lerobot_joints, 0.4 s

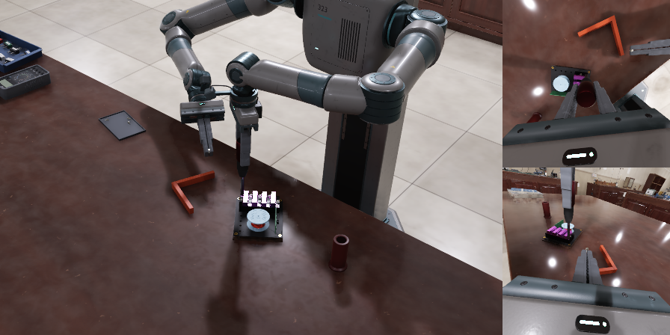R joints 25 61 -53 129 -148 22 -157, 538 -143 93, 60 71 -37, 77 -64 0, 2. L joints 93 18 -92 99 -87 88 43, 576 16 170, 0 0 -100, -61 -80 0, 37. Torso joints 661. Base. Camera 1709 943 1217, -63 -50 -60, -63 77 2
{"right_j1.pos": 24.5, "right_j2.pos": 60.6, "right_j3.pos": -52.9, "right_j4.pos": 129.3, "right_j5.pos": -147.7, "right_j6.pos": 22.2, "right_j7.pos": -156.8, "right_grip.pos": 1, "left_j1.pos": 93.2, "left_j2.pos": 18.3, "left_j3.pos": -92.3, "left_j4.pos": 99.1, "left_j5.pos": -87.1, "left_j6.pos": 88.4, "left_j7.pos": 43.4, "left_grip.pos": 29, "t1.pos": 661.3, "forward.pos": 0.0, "left.pos": 0.0, "turn_left.pos": 0.0}

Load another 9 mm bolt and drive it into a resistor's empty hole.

{"right_j1.pos": 24.5, "right_j2.pos": 60.7, "right_j3.pos": -52.8, "right_j4.pos": 129.4, "right_j5.pos": -147.7, "right_j6.pos": 22.3, "right_j7.pos": -156.8, "right_grip.pos": 0, "left_j1.pos": 95.2, "left_j2.pos": 18.6, "left_j3.pos": -91.0, "left_j4.pos": 99.6, "left_j5.pos": -85.4, "left_j6.pos": 89.9, "left_j7.pos": 46.9, "left_grip.pos": 22, "t1.pos": 661.1, "forward.pos": 0.0, "left.pos": -0.1, "turn_left.pos": 0.0}
